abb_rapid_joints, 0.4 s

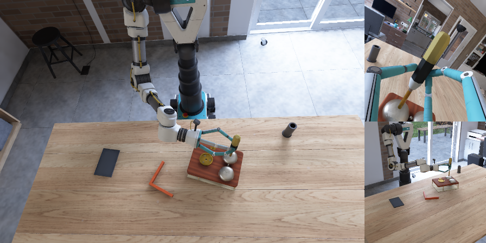R joints 24 9 -30 96 85 -48 32, 604 199 972, 25 97 -6, 97 -25 1, 18, tips 0 -24 198, 4 10 195, -3 10 195. Torso joints 397. Base. Camera 951 65 1808, -49 -9 -86, -2 100 -9
MoveAbsJ [24.4,8.8,-30.0,95.5,84.8,-48.2,32.0], vmax, fine, tool0;
g_MoveTo 18.2;
Set_thumb [0.0,-24.4,198.2];
Set_index [4.1,10.4,194.8];
Set_middle [-3.2,10.4,194.7];
Set_torso [397.5];
Set_base [0.0,0.0,0.0];

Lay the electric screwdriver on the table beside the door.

MoveAbsJ [24.4,8.8,-30.1,95.1,84.8,-48.2,31.7], vmax, fine, tool0;
g_MoveTo 18.1;
Set_thumb [0.0,6.8,187.1];
Set_index [-16.1,-9.3,181.7];
Set_middle [16.7,-10.4,181.8];
Set_base [0.0,-0.1,0.0];
